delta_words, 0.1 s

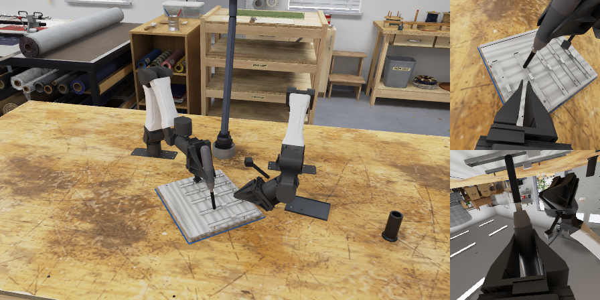R -38 661 1002, 56 1 -83, 83 0 56, 31. L 54 707 964, -76 64 12, 16 0 99, 9. Camera 798, 1 49 87, 100 -2 0

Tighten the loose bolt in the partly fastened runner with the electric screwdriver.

R right 5 up 1 near 7 tipaway 3 tipleft 2 close 4 L right 0 tipaway 0
